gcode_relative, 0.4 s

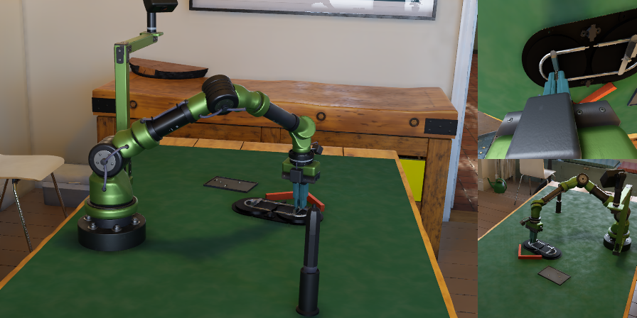R 465 249 800, 3 9 -100, -95 31 0, 6. Camera 495 -1532 1449, -11 95 -29, 99 12 3

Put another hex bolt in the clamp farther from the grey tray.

G91 G1 X-0.4 Y0.9 Z-5.3 A0.0 B0.0 C0.0 S0.0
